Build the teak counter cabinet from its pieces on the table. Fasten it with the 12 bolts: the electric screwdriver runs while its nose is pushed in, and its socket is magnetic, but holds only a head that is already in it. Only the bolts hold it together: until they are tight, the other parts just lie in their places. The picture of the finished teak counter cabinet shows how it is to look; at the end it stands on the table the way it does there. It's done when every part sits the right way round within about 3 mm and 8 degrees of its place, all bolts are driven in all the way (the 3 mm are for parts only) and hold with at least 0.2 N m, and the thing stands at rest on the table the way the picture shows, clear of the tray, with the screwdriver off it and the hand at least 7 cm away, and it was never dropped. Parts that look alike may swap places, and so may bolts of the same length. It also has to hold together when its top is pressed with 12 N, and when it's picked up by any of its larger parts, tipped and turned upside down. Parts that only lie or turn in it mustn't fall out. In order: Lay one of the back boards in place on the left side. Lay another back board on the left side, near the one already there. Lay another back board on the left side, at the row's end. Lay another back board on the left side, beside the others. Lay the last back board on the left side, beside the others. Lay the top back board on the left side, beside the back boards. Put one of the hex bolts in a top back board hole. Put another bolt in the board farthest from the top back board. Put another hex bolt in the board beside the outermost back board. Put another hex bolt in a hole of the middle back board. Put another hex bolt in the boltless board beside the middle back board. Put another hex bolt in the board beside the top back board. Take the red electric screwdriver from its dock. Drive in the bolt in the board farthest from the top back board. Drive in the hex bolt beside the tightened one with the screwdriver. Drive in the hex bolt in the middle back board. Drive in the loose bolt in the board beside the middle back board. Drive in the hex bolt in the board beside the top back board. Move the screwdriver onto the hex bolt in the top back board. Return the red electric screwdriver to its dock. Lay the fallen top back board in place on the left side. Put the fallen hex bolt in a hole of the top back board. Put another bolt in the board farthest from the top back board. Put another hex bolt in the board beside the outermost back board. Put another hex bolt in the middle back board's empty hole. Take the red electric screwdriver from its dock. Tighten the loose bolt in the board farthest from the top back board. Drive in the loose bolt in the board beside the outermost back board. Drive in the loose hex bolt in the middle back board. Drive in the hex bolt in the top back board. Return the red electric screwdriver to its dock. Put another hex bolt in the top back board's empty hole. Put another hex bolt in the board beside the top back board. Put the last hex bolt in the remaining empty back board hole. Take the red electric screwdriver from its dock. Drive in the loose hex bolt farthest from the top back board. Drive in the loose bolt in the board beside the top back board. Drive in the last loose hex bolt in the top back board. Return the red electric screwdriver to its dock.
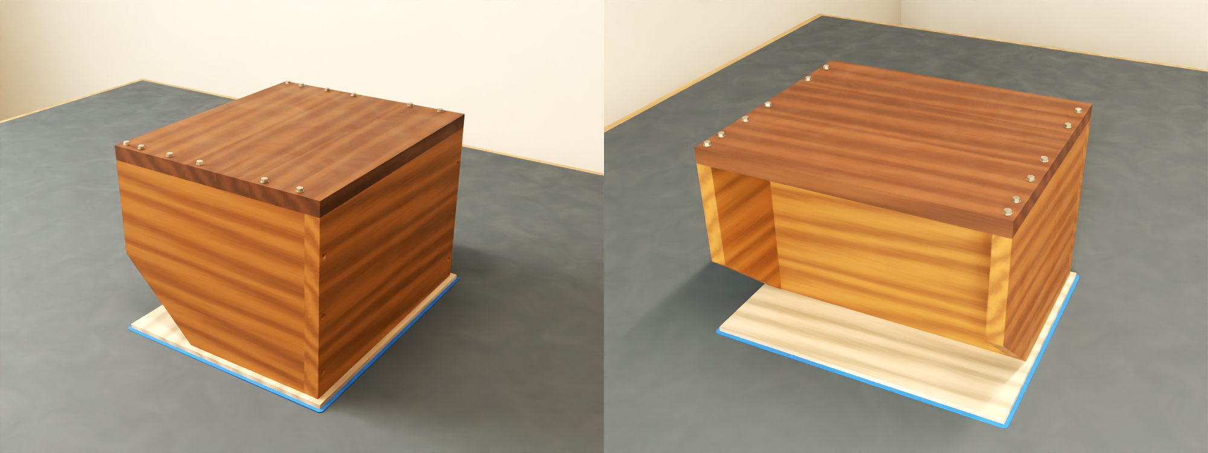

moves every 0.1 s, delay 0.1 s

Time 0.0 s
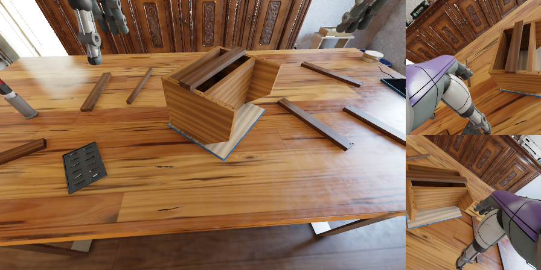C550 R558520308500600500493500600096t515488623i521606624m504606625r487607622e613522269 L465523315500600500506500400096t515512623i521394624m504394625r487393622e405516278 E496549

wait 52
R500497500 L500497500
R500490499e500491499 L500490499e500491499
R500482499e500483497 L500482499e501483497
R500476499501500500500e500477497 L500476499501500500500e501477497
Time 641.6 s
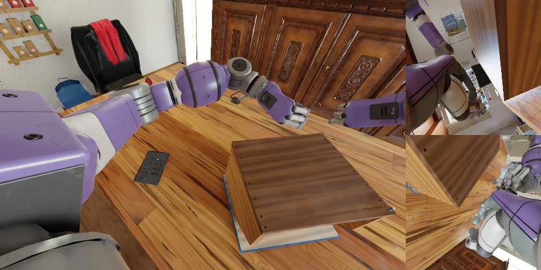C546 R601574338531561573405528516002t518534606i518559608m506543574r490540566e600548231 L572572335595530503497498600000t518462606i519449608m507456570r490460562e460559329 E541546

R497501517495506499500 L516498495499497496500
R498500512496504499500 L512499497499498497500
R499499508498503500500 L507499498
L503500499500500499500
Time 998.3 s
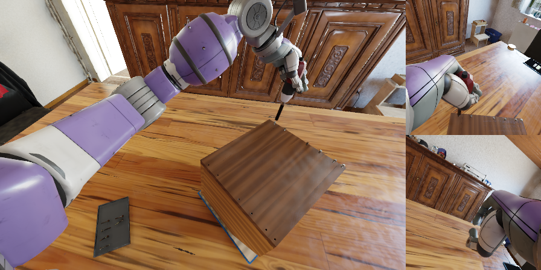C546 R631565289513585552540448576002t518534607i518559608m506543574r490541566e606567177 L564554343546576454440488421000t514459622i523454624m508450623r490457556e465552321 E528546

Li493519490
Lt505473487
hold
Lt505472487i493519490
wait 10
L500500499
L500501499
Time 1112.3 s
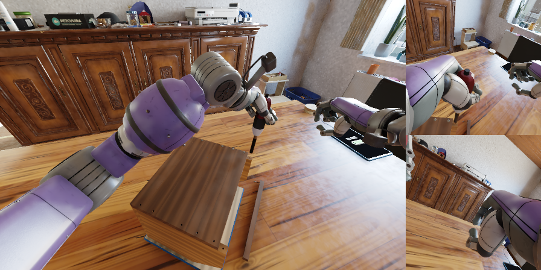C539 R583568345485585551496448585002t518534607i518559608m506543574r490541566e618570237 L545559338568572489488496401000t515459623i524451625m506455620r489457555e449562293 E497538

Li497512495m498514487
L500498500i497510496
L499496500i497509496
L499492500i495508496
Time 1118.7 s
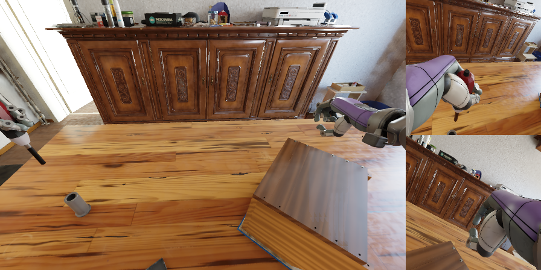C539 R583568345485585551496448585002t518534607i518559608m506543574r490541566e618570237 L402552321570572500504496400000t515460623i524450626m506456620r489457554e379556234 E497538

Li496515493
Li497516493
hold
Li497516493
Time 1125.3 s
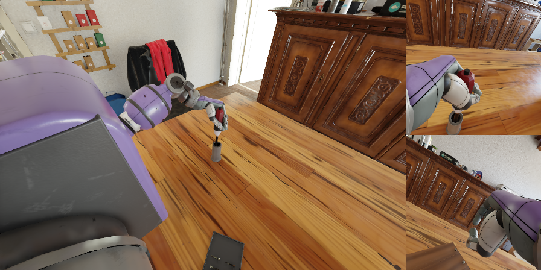C542 R644566229533585542567448553002t518534607i518559608m506543574r490541566e576569138 L519594362542571444422497438000t515459623i523452624m506455620r489457555e434576319 E552542

L500522499
L500517500
L499511500
L499504500
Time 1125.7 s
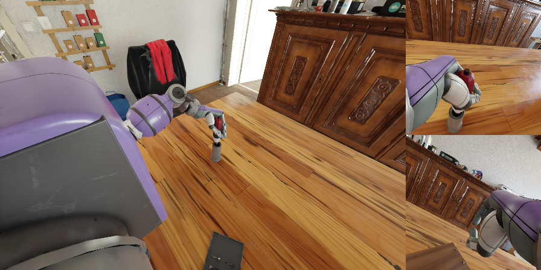C542 R644566229533585542567448553002t518534607i518559608m506543574r490541566e576569138 L519602362542571443422497438000t515459623i522452625m506455620r489457555e435580317 E552542

L500501500
hold
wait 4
L499500500
L499501500m498514488
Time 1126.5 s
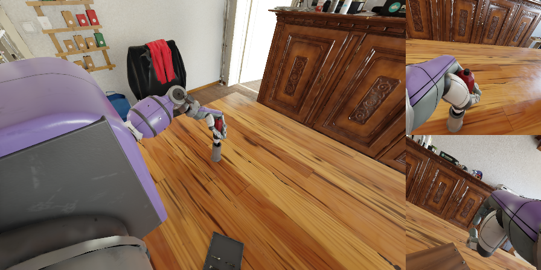C542 R644566229533585542567448553002t518534607i518559608m506543574r490541566e576569138 L519603362542571444422497438000t515459623i522452625m506455620r489457555e435580316 E552542

L500503500500500499500
L500504500
L500504500
L500504500
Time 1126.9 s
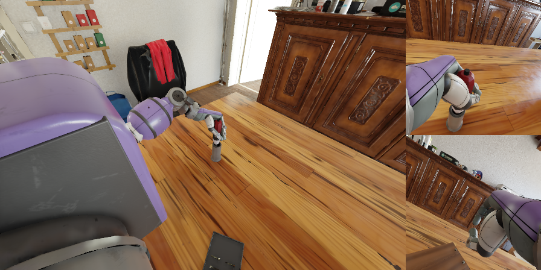C542 R644566229533585542567448553002t518534607i518559608m506543574r490541566e576569138 L519605362543571443422497438000t515459623i522452625m506455620r489457555e435581316 E552542

L500504500t495473487
L500504500
L500505500
L500505500
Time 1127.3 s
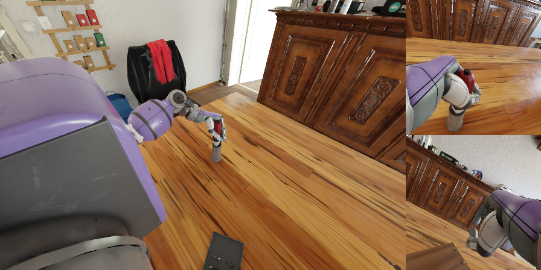C542 R644566229533585542567448553002t518534607i518559608m506543574r490541566e576569138 L519607362543571443422497438000t515459623i522452625m506455620r489457555e435582315 E552542

L500504500
L500499500
hold
hold
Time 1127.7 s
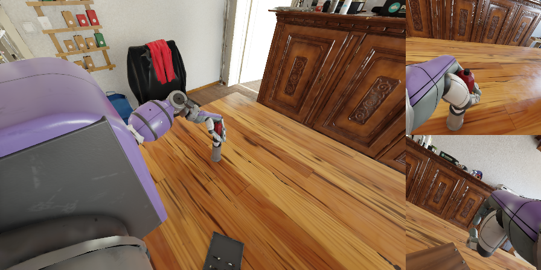C542 R644566229533585542567448553002t518534607i518559608m506543574r490541566e576569138 L519608362542571444422497438000t515459623i522452625m506455620r489457555e436582315 E552542

hold
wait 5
L501500500
L501500501
L500500502
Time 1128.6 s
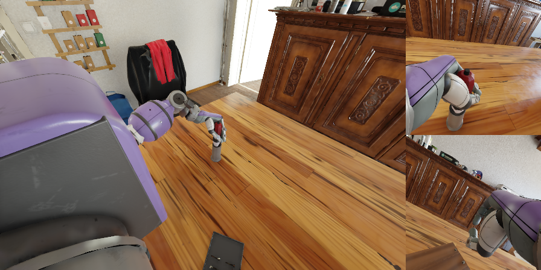C542 R644566229533585542567448553002t518534607i518559608m506543574r490541566e576569138 L519608362543571444422497438000t515459623i522452625m506456620r489457555e436582315 E552542

L499499502
L498499501
L497499499
L497500497
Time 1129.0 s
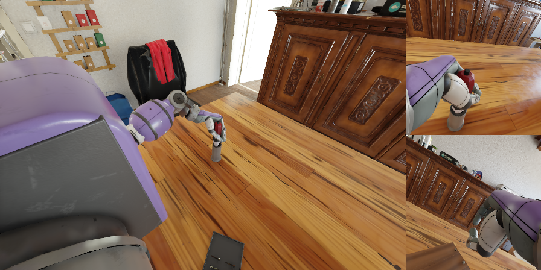C542 R644566229533585542567448553002t518534607i518559608m506543574r490541566e576569138 L519608362543571443422497438000t515459623i522452625m506455620r489457555e436582315 E552542

L498500496i498511495
L500501496
L502501497i497509496
L503501498i497503499
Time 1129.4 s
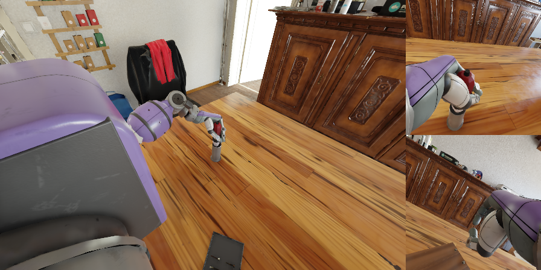C542 R644566229533585542567448553002t518534607i518559608m506543574r490541566e576569138 L519608361543571444422498438000t515459623i525454624m506455620r489456555e435582314 E552542

L503501500i497504499
L502501501i497510496
L500501502i496513494
hold
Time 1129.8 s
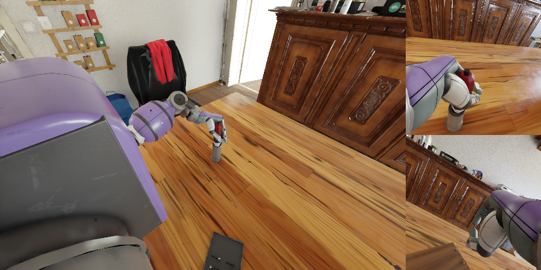C542 R644566229533585542567448553002t518534607i518559608m506543574r490541566e576569138 L520608361542571444422498438000t515459623i525450626m506455620r489457555e436582315 E552542

L499501500i496507497
L499502499i497502499
L499502499500501501500i497503499
L499502499500501501500i496507497
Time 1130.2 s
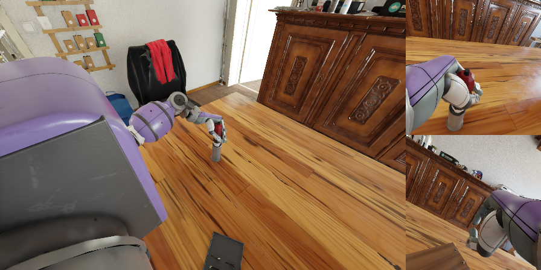C542 R644566229533585542567448553002t518534607i518559608m506543574r490541566e576569138 L519609362543571444422498438000t515459623i525453625m506455620r489456555e436583315 E552542

L499502498t495474487i496509496
Li496511496
hold
hold
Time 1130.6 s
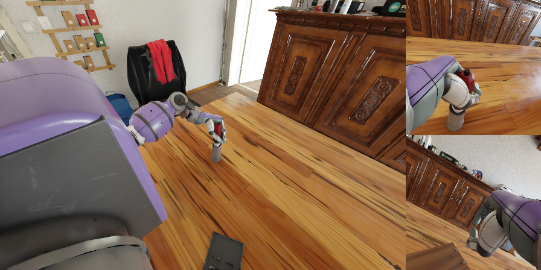C542 R644566229533585542567448553002t518534607i518559608m506543574r490541566e576569138 L519609362542571444421498439000t515459623i524452625m506455620r489456555e436583315 E552542

Li496509496
hold
Lt497479490i497507497m499512490
Lt498492497i500503499m499505497
Lt500501500i501500500m500499500
L499502499t500501500i501499500
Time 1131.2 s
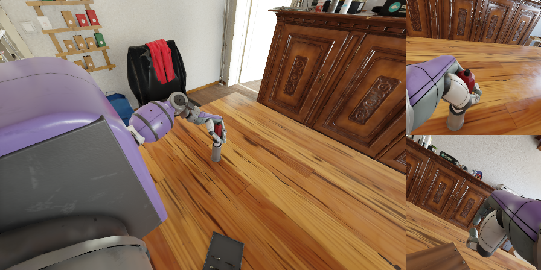C542 R644566229533585542567448553002t518534607i518559608m506543574r490541566e576569138 L519609362542571444421498439000t515460623i524452625m505455620r489456555e436583315 E552542

Lt500501500i500498500m500498500
Lt499501499i500497500m500498499
Lt499504500i500493500m501494500
Lt499513500i501487500m501484501r500502505
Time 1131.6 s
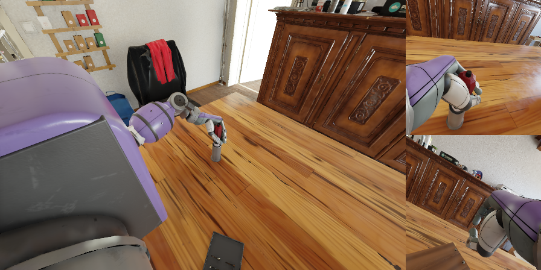C542 R644566229533585542567448553002t518534607i518559608m506543574r490541566e576569138 L519610361542571443421497439000t516463623i524450625m506451622r489457556e436583315 E552542

Lt499522501i500482500m501479502r500503508
Lt500521501i500480501m500474503r500502506
Lt500517501i499480501m500480503r501503507
Lt500508500i499487500r501501508
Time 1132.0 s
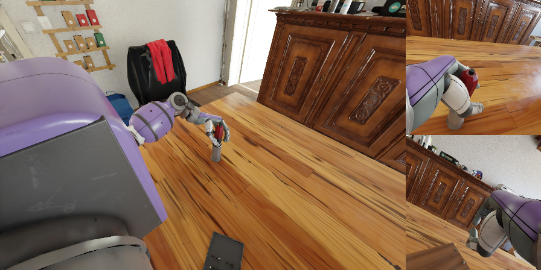C542 R644566229533585542567448553002t518534607i518559608m506543574r490541566e576569138 L519610362542571443421497438037t515482624i525431625m507429624r490460561e436583315 E552542

Lt500502500m500496500
Lr500499507
Lr500498506
hold
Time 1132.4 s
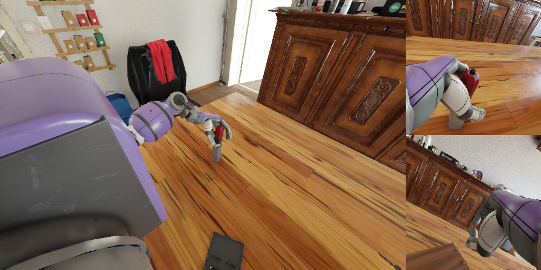C542 R644566229533585542567448553002t518534607i518559608m506543574r490541566e576569138 L519609362542571444422497438056t515489624i524418625m507418625r491461566e436582315 E552542

hold
Lr499498504
hold
Lr499498503
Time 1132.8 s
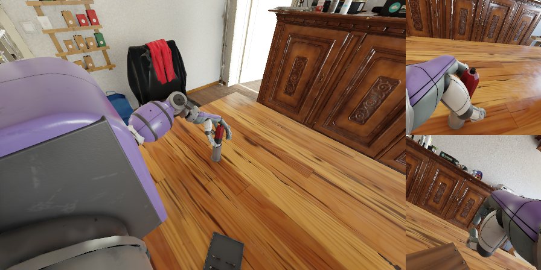C542 R644566229533585542567448553002t518534607i518559608m506543574r490541566e576569138 L519609362542571444422497438056t515489624i524418625m507418625r491461568e436582315 E552542

hold
Lr500499502
Lr500499502
L501502498r500499501
L499501501
L496500506
L491498513
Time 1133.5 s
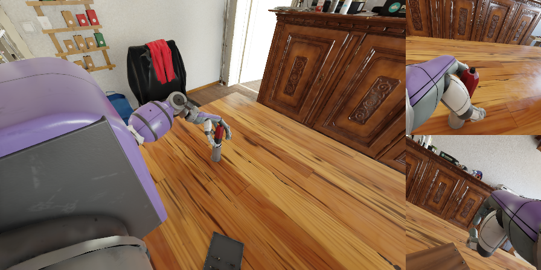C542 R644566229533585542567448553002t518534607i518559608m506543574r490541566e576569138 L518609362542571443421497438056t515489624i524418625m507418625r490459568e436582315 E552542

L487495517r500501498
L486493518
L487487516
L490476513
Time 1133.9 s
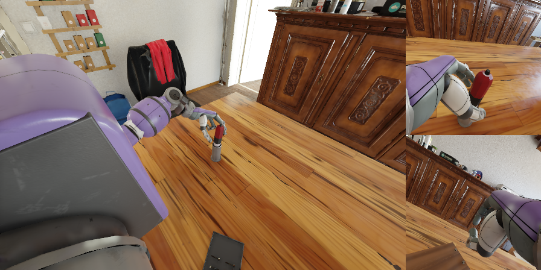C542 R644566229533585542567448553002t518534607i518559608m506543574r490541566e576569138 L513608369542571443421497438056t515489624i524418625m507418625r490459567e437580318 E552542

L492466510
L495462507
L496461505
L497464504
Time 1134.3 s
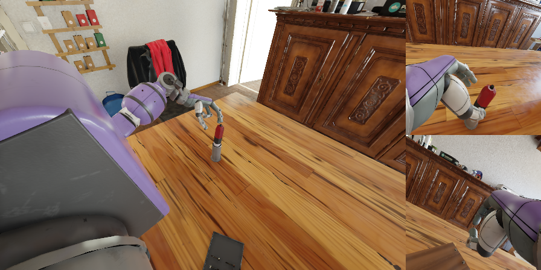C542 R644566229533585542567448553002t518534607i518559608m506543574r490541566e576569138 L510594373542571443421497438056t515489624i524418625m507418625r490460567e436573322 E552542

L497468504
L497478503
L498487502
hold
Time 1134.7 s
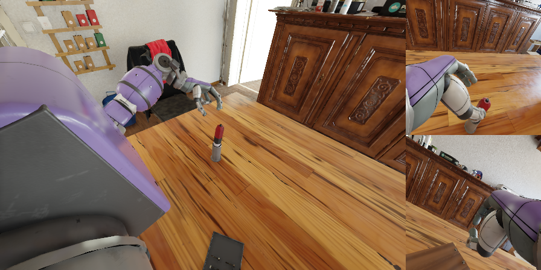C542 R644566229533585542567448553002t518534607i518559608m506543574r490541566e576569138 L508581375541571443421497438056t515489624i524418625m507418625r490460567e435567325 E552542

hold
hold
hold
hold
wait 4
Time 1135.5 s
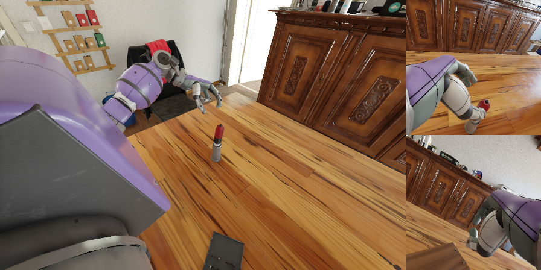C542 R644566229533585542567448553002t518534607i518559608m506543574r490541566e576569138 L508580375542571443421497439056t515489624i524418625m507418625r490460567e435567326 E552542

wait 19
Rt500497504i499505506m500500504
Rt500485514i499519516m499505522
Rt501471518i502535517m498527543
Rt499461511i505538508m499552544
Rt499473504i505523501m500555527
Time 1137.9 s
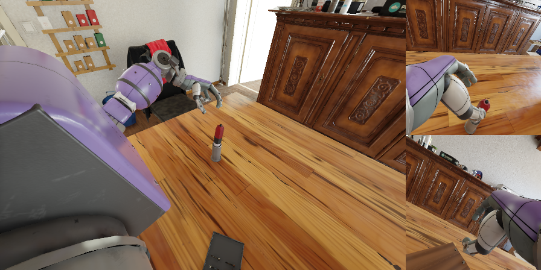C542 R644566229533585542567448553044t518513623i518588626m504557609r490541566e576569138 L508580375542571443421497439056t515489624i524418625m507418625r490460567e435567326 E552542

Rt497483499i505511498m502534507
Rt498492499i503504499m502517500
Rt499495499
hold
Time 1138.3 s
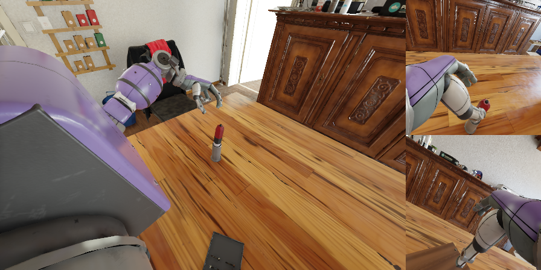C542 R644566229533585542567448553096t515489623i524605625m506604625r490541566e576569138 L508580375542571443421497439056t515489624i524418625m507418625r490460567e435567326 E552542

Rm500501500
B499497500
B495491500
B491484500
B487477500
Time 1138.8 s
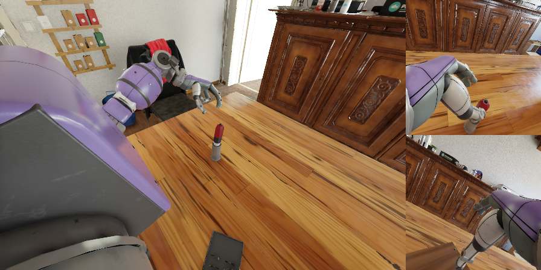C543 R644566229533585542567448553096t515487623i524605624m506606625r490541566e576569137 L508580375542571443421497439056t515489624i524418625m507418625r490460567e435567325 E552542

B484472500
B482469500
B482469500
B483470500
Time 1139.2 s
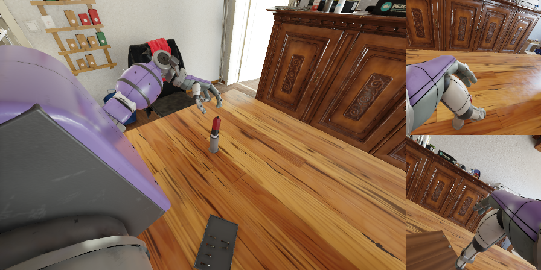C542 R644566229533585542567448553096t515487623i524605624m506606625r490541566e576569138 L508580375542571443421497439056t515489624i524418625m507418625r490460567e435567326 E552542

B486474500
B489480500
B493488500
B497495500
